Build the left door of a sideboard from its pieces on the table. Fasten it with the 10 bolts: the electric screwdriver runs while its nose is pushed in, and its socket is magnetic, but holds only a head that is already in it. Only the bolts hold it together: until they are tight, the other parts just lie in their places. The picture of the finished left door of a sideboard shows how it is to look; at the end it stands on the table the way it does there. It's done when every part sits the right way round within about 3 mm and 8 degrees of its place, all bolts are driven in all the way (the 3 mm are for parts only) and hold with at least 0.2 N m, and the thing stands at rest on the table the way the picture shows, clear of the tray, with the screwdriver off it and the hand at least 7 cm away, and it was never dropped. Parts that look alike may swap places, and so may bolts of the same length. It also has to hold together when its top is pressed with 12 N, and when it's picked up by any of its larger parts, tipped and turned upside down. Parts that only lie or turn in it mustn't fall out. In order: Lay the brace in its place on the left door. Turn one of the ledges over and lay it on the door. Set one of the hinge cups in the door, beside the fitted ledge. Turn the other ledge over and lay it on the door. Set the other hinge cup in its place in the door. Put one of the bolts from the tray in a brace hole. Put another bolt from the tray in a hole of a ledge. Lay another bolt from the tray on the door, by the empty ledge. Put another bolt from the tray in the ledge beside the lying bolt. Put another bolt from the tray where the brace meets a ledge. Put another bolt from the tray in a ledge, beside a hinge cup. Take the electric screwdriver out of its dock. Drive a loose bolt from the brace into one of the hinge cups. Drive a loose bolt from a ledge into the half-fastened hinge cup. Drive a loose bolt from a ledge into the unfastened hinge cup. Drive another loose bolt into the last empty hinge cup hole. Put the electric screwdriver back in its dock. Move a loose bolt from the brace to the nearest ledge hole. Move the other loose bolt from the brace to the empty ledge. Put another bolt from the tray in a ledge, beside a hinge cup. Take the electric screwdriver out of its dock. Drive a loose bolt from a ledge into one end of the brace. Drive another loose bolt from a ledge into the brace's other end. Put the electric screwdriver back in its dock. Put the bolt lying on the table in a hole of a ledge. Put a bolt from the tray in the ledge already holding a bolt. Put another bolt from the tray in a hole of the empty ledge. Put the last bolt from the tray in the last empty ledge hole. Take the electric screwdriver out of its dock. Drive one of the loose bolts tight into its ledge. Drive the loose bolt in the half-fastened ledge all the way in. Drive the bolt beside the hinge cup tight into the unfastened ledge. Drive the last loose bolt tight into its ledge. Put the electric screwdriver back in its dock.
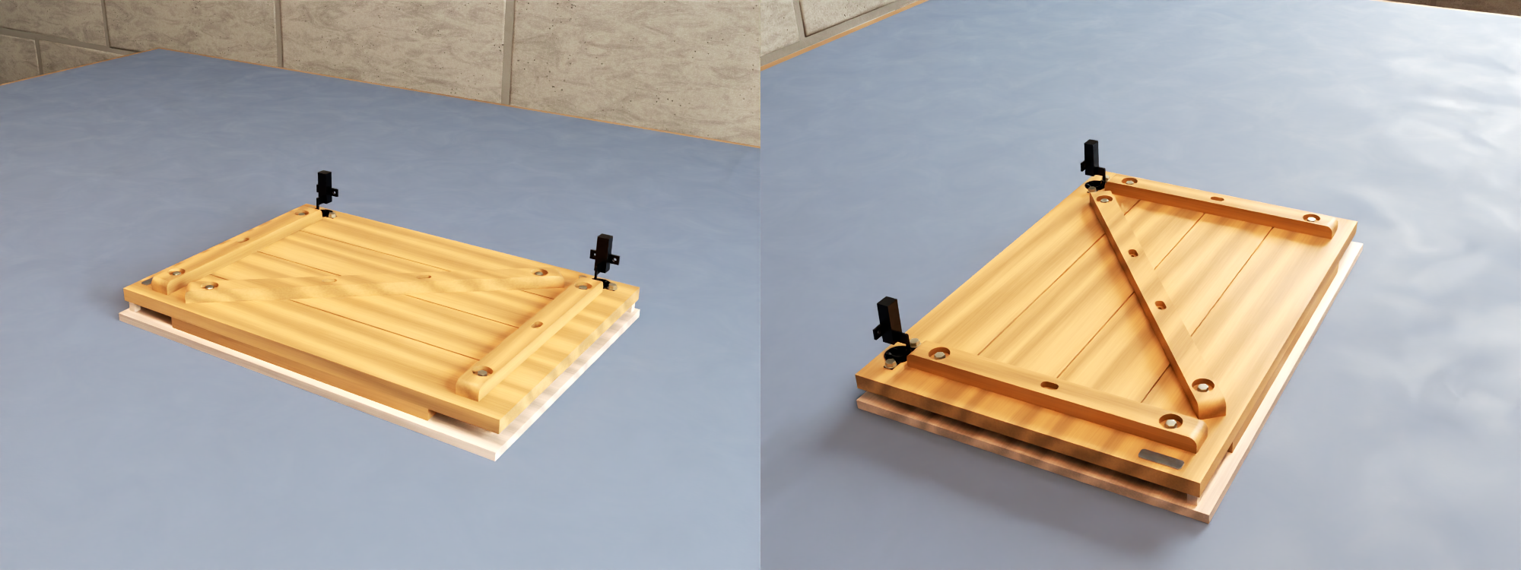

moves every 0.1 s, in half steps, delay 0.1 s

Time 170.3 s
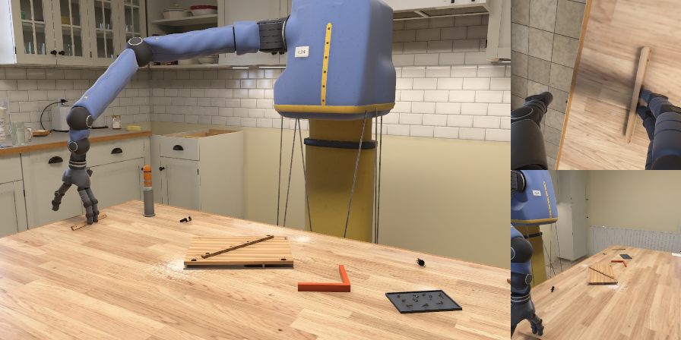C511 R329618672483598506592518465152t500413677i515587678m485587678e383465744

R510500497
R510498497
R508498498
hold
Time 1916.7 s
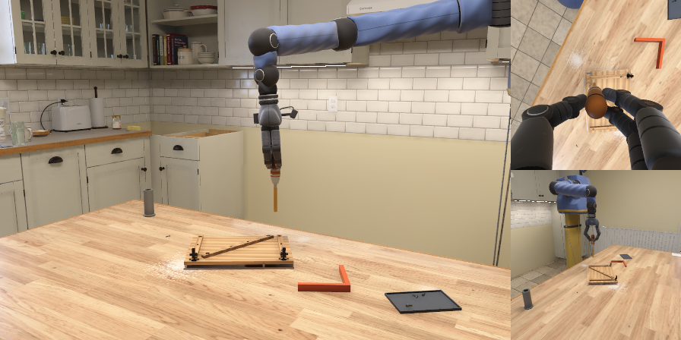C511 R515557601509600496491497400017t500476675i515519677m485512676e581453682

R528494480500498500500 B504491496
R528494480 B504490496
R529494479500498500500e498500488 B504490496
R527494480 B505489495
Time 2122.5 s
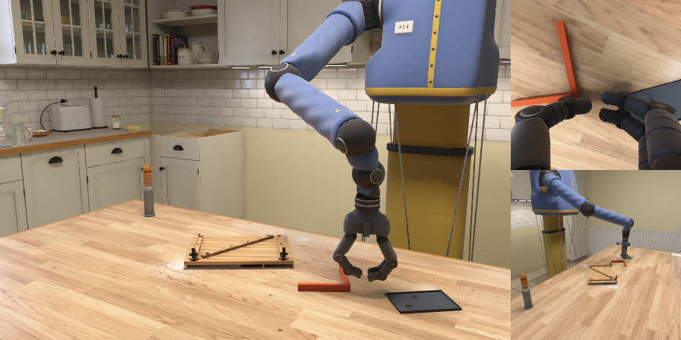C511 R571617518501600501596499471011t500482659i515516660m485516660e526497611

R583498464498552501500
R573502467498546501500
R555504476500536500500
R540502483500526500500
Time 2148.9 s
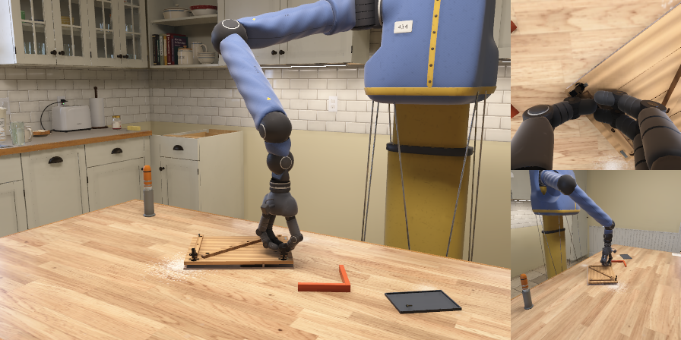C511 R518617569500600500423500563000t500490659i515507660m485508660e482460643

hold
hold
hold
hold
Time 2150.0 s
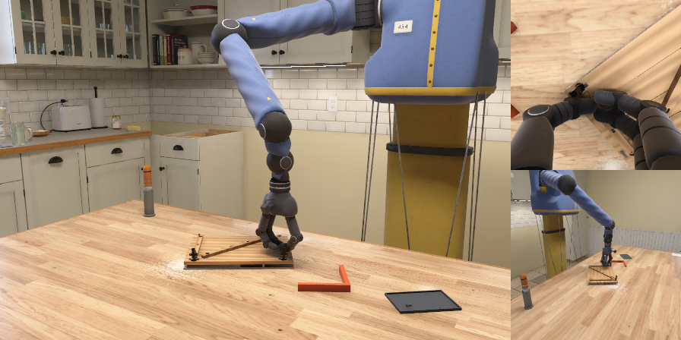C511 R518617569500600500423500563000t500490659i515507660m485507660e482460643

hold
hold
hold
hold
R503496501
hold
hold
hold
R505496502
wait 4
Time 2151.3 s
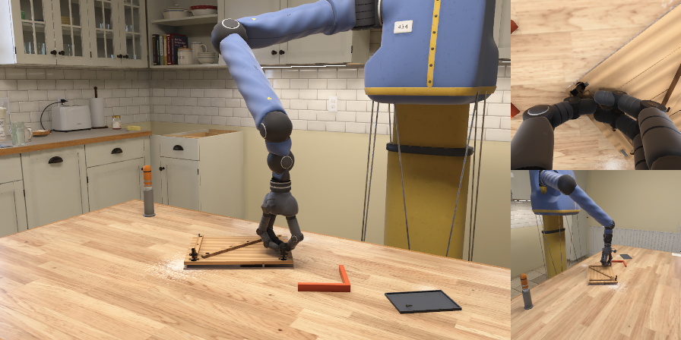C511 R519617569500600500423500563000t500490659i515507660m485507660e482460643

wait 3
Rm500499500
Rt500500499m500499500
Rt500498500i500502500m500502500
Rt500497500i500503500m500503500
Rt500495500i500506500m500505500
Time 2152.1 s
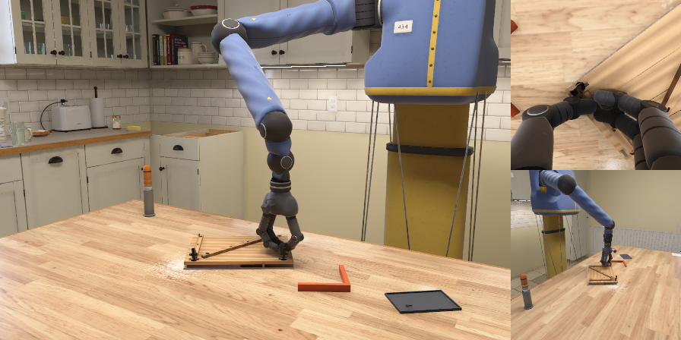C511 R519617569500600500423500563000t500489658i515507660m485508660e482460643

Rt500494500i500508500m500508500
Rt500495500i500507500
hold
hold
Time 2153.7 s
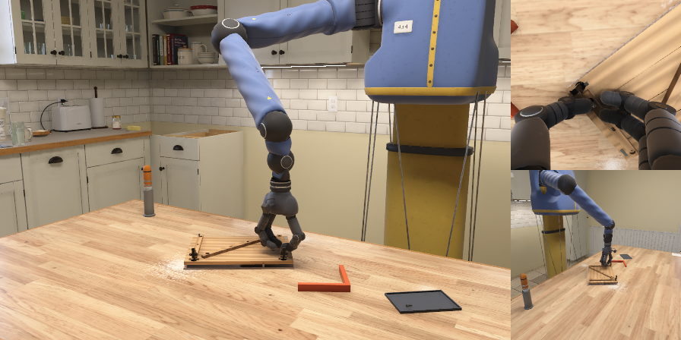C511 R519616569500600500423500563012t500482658i515516660m485516660e481459644

R520466524
R520476528
R521488525
R514496515
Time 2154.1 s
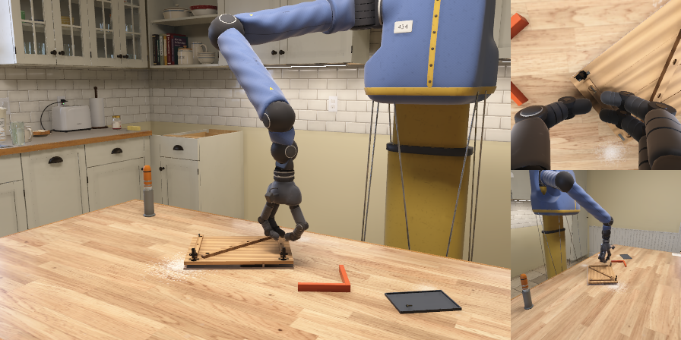C511 R522609573500600500423500563012t500482658i515516660m485516660e479456647

R507498505
hold
hold
hold
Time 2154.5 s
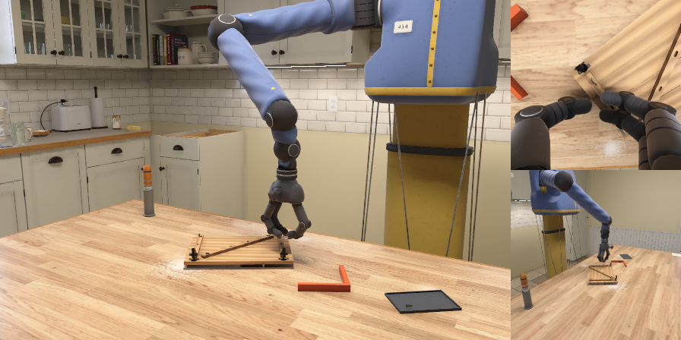C511 R524609575500600500423500563012t500482658i515516660m485516660e479456648

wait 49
R502496499
R508490494e504494489
R517486485
R530490470500494500500
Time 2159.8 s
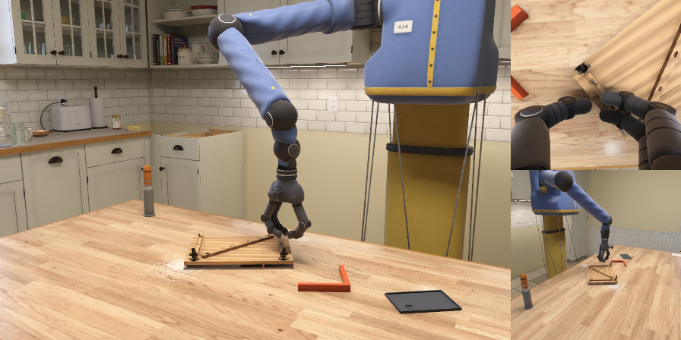C511 R524609574500600500423500564012t500482658i515516660m485516660e479455647

R543498459500488500500
R553504448500486500500
R563510436500482500500
R565510433500482500500
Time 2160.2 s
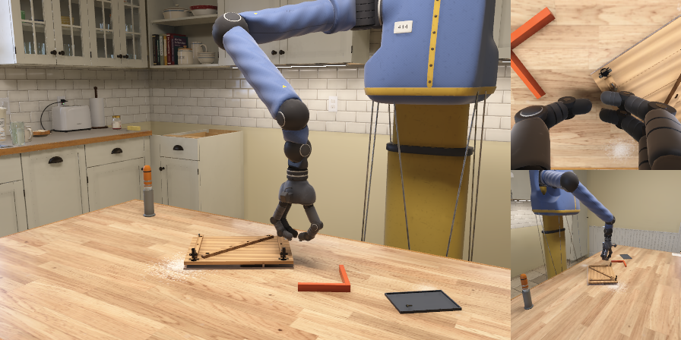C511 R532609566500600500418500558012t500482658i515516660m485516660e484456637

R566508430500482500500
R568508434500482500500
R571508437498484501500e563512427
R569506436498484501500
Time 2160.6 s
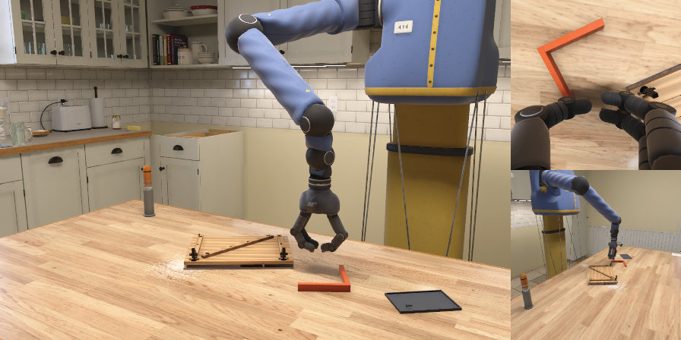C511 R547611550501600501411500546012t500482658i515516660m485516660e496460621

R567506432498482501500
R567508432498484501500
R569508431498484501500
R569508431500482500500
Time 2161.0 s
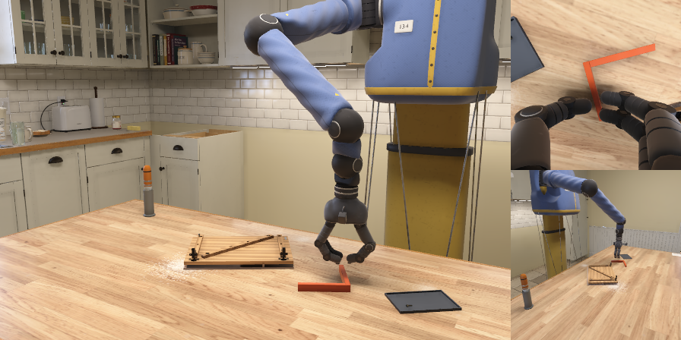C511 R561614535500600500406500534012t500482658i515516660m485516660e511462606

R568510429500482500500
R566510430498484501500
R565508433498484501500
R563508438498484501500
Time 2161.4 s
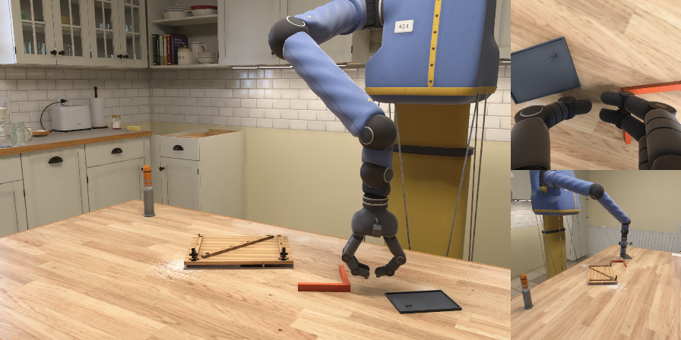C511 R576616520501600501402500521012t500482658i515516660m485516660e529465593

R557508444498486501500
R545504456498488501500
R534500468498492501500
R517498485498496501500
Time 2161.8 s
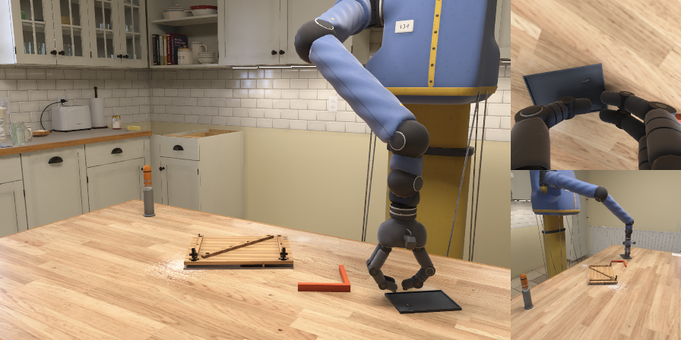C511 R587618508501600501401500511012t500482658i515516660m485516660e546468585

R507498497
hold
hold
hold
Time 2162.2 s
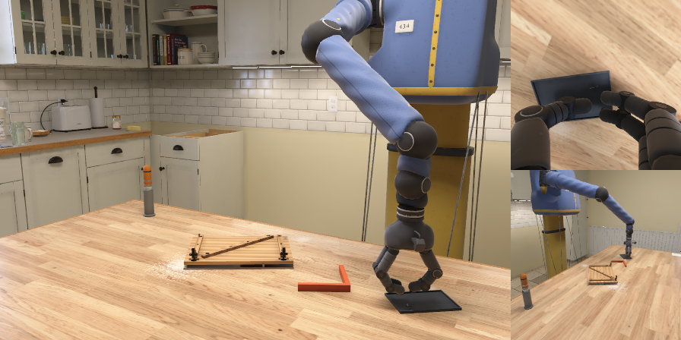C511 R590619505500600501400500508012t500482658i515516660m485516660e549468583

hold
hold
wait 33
R502498499
R501504493500498500500
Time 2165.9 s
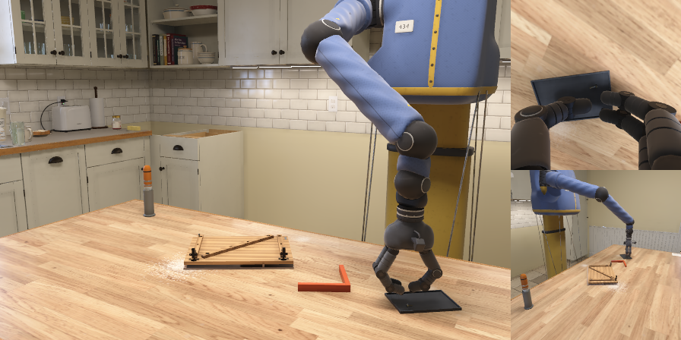C511 R590619505500600500400500508012t500482658i515516660m485516660e549468584

R500512487500496500500
R499518485498496501500
R500518487498496501500
R501514493
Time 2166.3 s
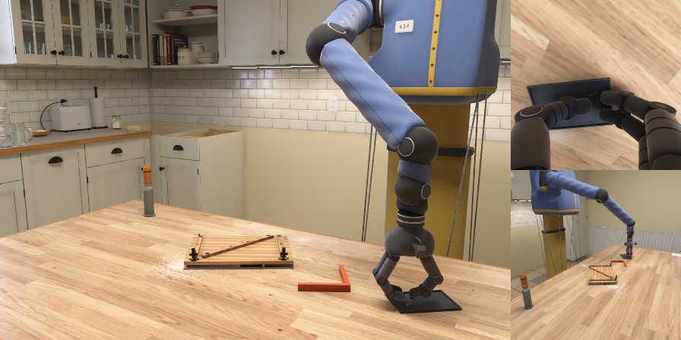C511 R589622502500600500400500506012t500482658i515516660m485516660e552471583

R501510497
hold
hold
hold
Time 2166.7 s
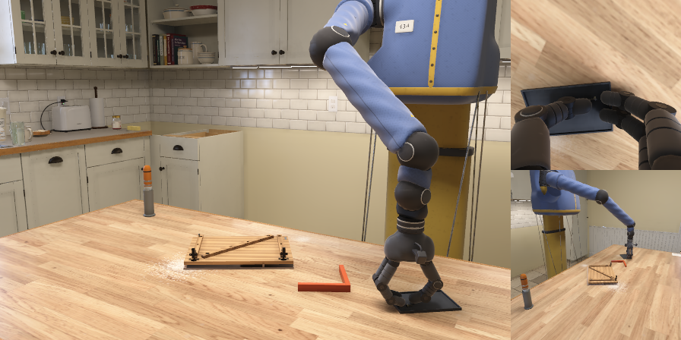C511 R589624501500600500400500505012t500482658i515516660m485516660e555473583

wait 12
R503498501
R504500503
R504500503
R503500501
R503500501
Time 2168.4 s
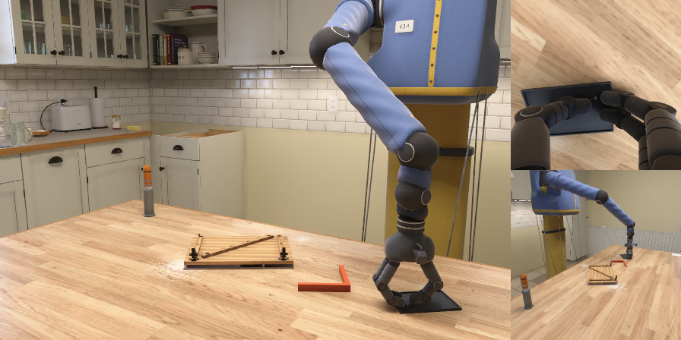C511 R589625501500600500400500505012t500482658i515516660m485516660e555473583

R502500504
R501500502
R503500501
hold
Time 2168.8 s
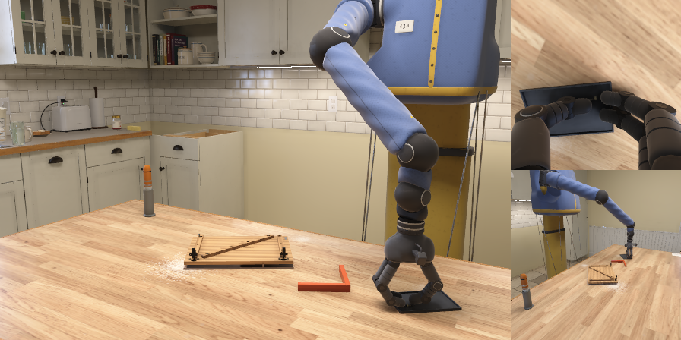C511 R589625501500600500400500505012t500482658i515516660m485516660e555473583

R501496502
hold
hold
R503498501
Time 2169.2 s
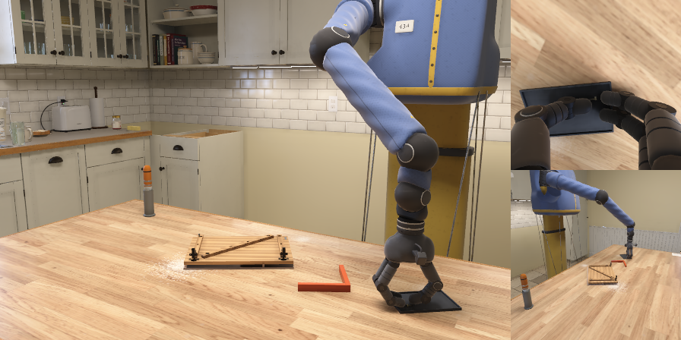C511 R589625501500600500400500505012t500482658i515516660m485516660e555473583

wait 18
R501496502
hold
hold
hold
hold
hold
hold
hold
hold
hold
hold
hold
hold
hold
hold
hold
R505498502
R505496502
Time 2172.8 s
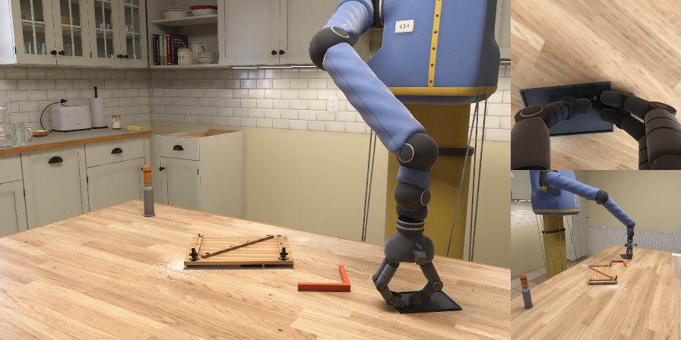C511 R589625501500600500400500505012t500482658i515516660m485516660e554473583

hold
hold
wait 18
R500498500
hold
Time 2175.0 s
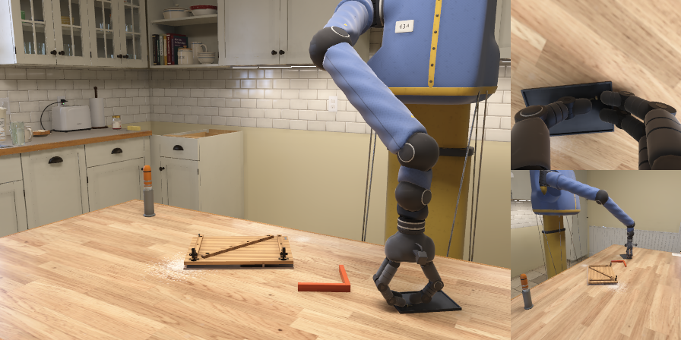C511 R590625501500600500400500505012t500482658i515516660m485516660e555473583

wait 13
Rt500505500i500496500m500496500
Rt500506500m500495500
Ri500495500m500495500
Rt500504500i500495500m500495500
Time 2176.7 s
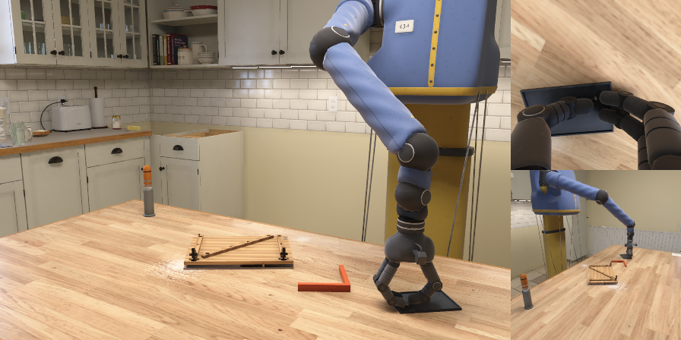C511 R589625501500600500400500505005t500486658i515514660m485514660e555473583

Rt500503500i500495500m500495500
Rt500503500i500495500m500495500
Rt500500499i500499500m500499500
Rt500502499i500498499m500498499
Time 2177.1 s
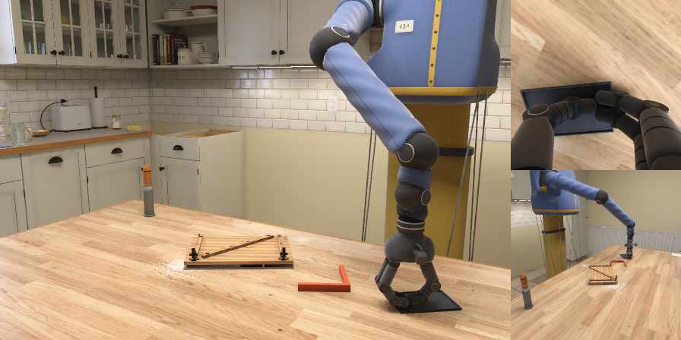C511 R589625501500600500400500505000t500490659i515509660m485508660e555473583

Rt500503498i500498498
Ri500497498
Rm500498499
hold
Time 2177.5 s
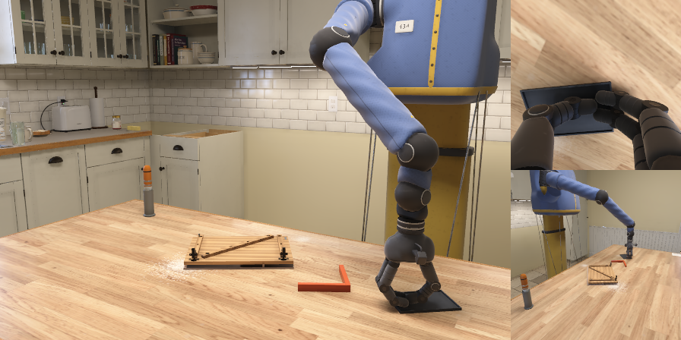C511 R589625501500600500400500505000t500490658i515509660m485507659e555473583

hold
R503496501
R504490503t500502499i500497499
R502484504m500501500
R501482502t500501500
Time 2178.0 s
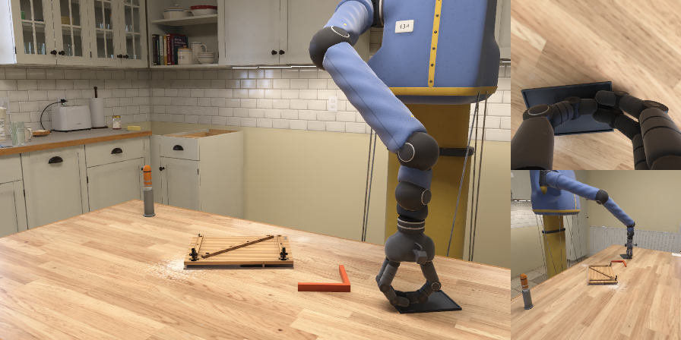C511 R590624501500600500400500505000t500490658i515509660m485506659e554473583

R503482501i500498499
hold
hold
R501498502
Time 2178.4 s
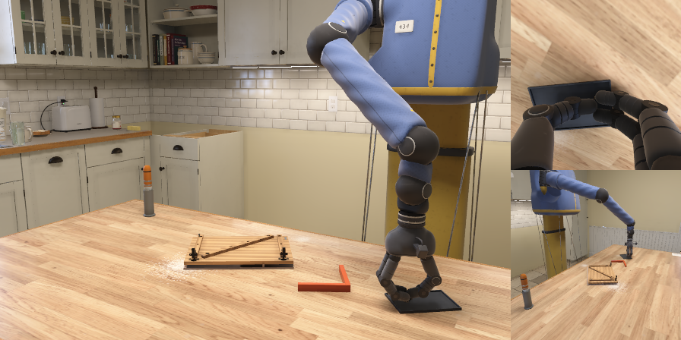C511 R590621501500600500400500505000t500490659i515509660m485507659e553470582

hold
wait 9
R498490505
R494478510
R486478522500506500500
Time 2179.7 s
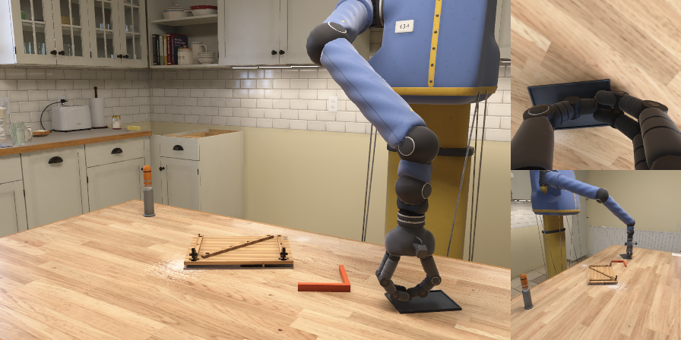C511 R589621502500600500400500505000t500490659i515509660m485507659e552470583

R479484535500516500500
R473490549500530500500
R467490560500540500500
R459492571502544499500
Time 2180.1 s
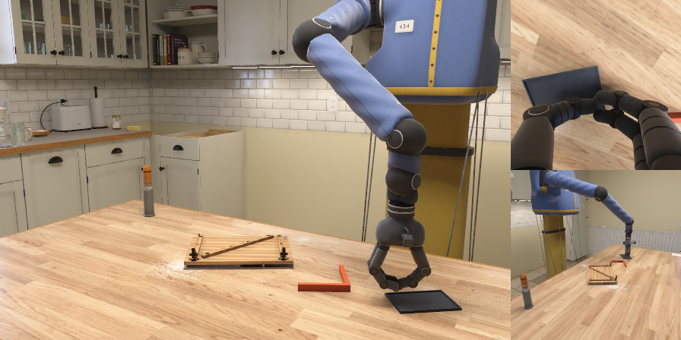C511 R584617509500600499402500518000t500490659i515509660m485507659e541467587

R453492578502546499500
R451494582502544499500
R451496583503544501500
R451492583503544501500i500498498
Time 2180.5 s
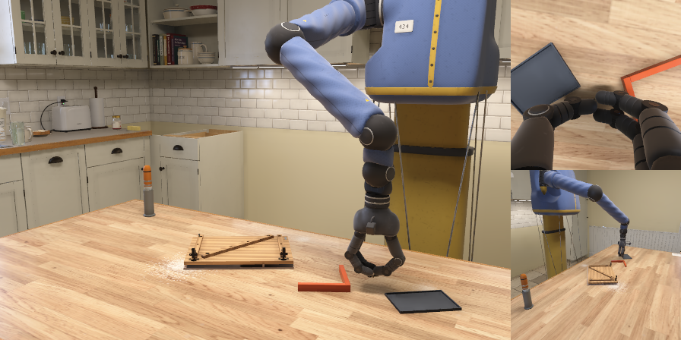C511 R574616526500600500413500550000t500490659i515509660m485507659e522469599

R449490582502544499500
R448488581500546500500
R450492580500544500500i500498499
R451494582502544499500
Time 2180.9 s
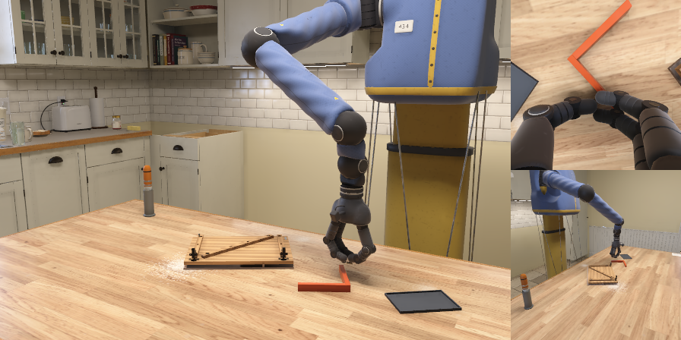C511 R564615542500600500432500574000t500490659i515508660m485507659e505470616

R450496584502544499500t500501499
R454494584502544499500
R459492580503544501500
R456492579503544501500e454498575
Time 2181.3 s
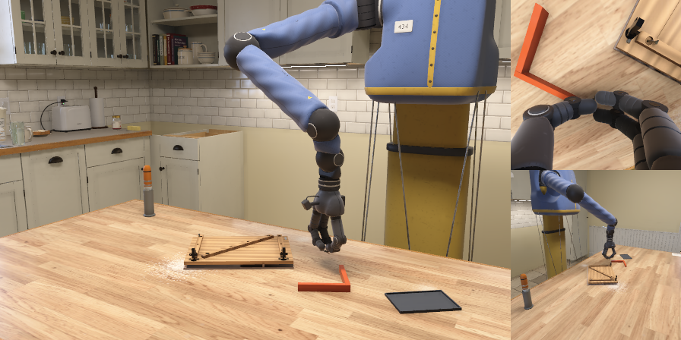C511 R552614560500600500461500592000t500490659i515508659m485507659e491472634

R451490577500544500500
R447488579500544500500i500499500
R448488581502544499500
R449488583502544499500
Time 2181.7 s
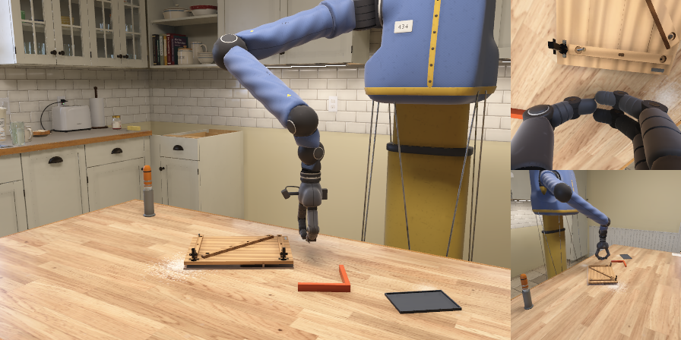C511 R541612577500600500495500600000t500490659i515508659m485507659e480471653

R451488583500544500500e467488592
R456492575501544502500
R463496560503540501500
R474498543502530499500
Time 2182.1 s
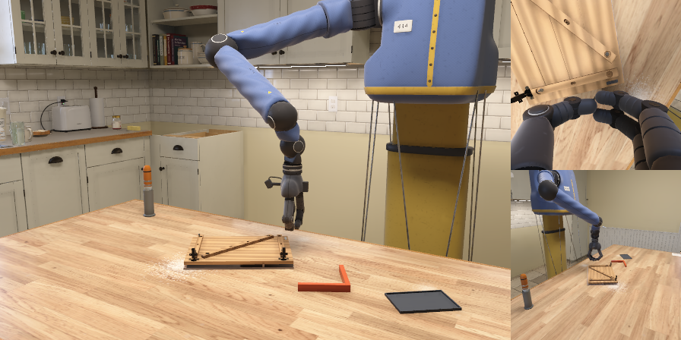C511 R528610597500600500533500594000t500490659i515508660m485507659e473469673

R483498528500518500500
R489506523500508500500
R493514521
R495518513
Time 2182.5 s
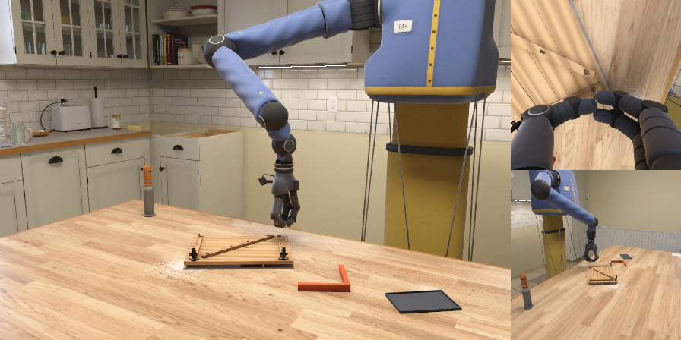C511 R523610604501600500547499588000t500490659i515508660m485507659e471469682

R498522505
R501516502
hold
hold
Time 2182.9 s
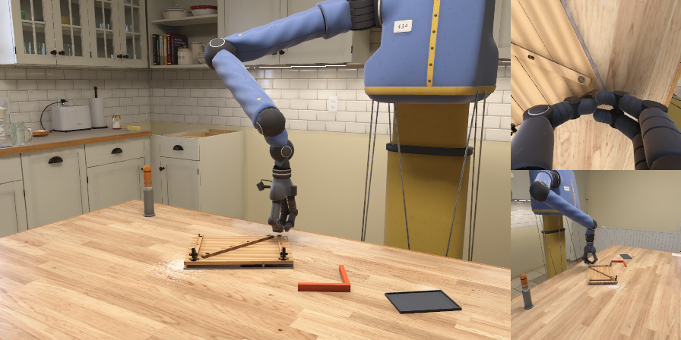C511 R522615607501600501548499588000t500490659i515508660m485507659e471471684

R503496501
hold
hold
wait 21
R502504499
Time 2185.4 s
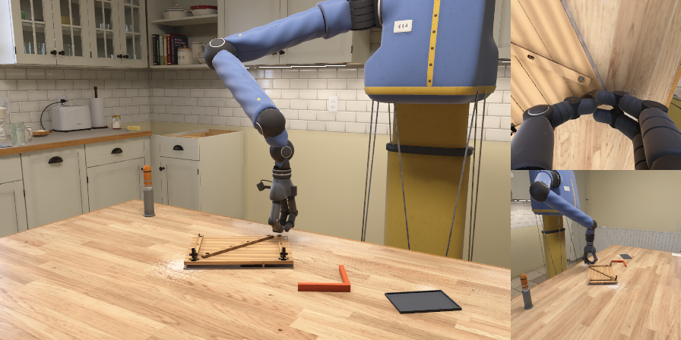C511 R522615607501600501547499588000t500490659i515508660m485507659e471471684

R501510497499500503500
R502508499
hold
hold
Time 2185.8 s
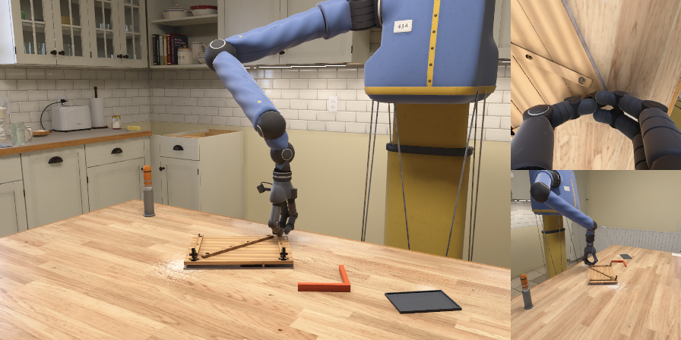C511 R522617606500600500547500588000t500490659i515508660m485507659e472472683

hold
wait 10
R504496498
hold
R504496500
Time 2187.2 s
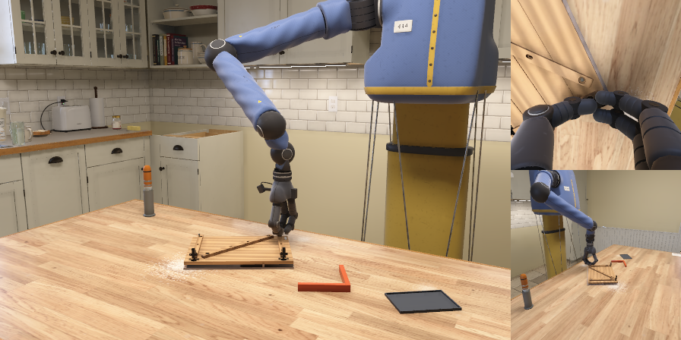C511 R522617606500600500547500588000t500490659i515508660m485507659e472472683

hold
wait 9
R500498500
hold
hold
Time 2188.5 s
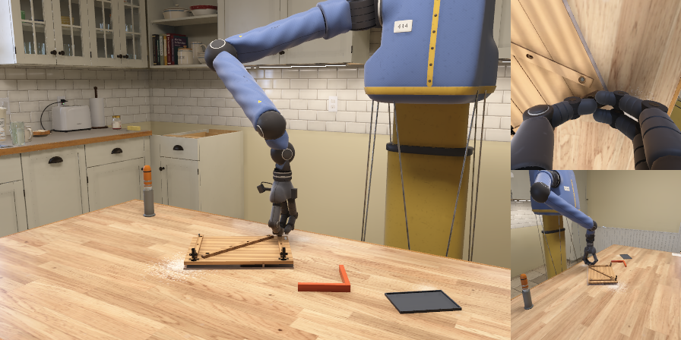C511 R522617606500600500547500588000t500490659i515508660m485507659e472472683

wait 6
Ri500499500
Rt500499500i500501500
Rt500498500i500502500m500502500
Rt500496500i500504500m500504500
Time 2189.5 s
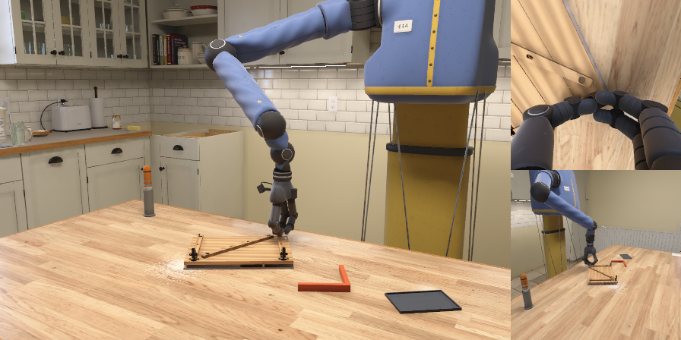C511 R522617606500600500547500588000t500490659i515509660m485507659e472472683

Rt500493500i500507500m500509500
Rm500508501
Rt500496500
Ri500502500
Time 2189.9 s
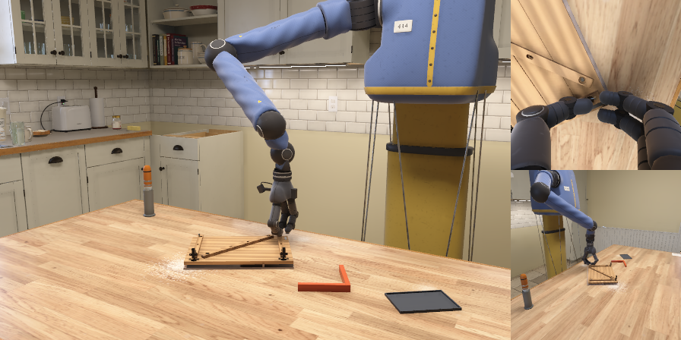C511 R522617606500600500547500588008t500484659i515514660m485514659e472472683

hold
Rm500501500
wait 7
R504486500
R508472498
